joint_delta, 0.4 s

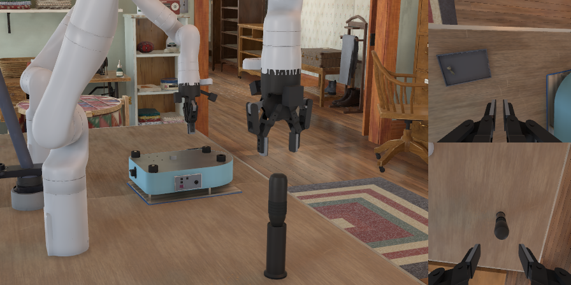R joints -38 24 -3 82 1 74 133, 442 -605 278, 0 0 -100, 99 14 0, 62. L joints -19 40 -20 91 1 52 6, 552 322 114, -2 -22 -98, -6 -97 22, 12. Camera -65 -1671 565, 32 92 -24, 94 -33 1

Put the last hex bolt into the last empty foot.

L572521630470537443316500
